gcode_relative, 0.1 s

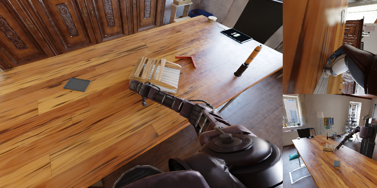R 593 -213 18, 52 -48 -71, 67 74 -2, 12, tips 12 22 105, 12 56 106, 5 36 62, -9 34 56, -18 32 50. Base. Head -24 53. Camera 118 -32 621, 55 -24 -80, -41 -91 0

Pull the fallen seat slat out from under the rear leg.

G91 G1 X1.8 Y-1.2 Z-0.4
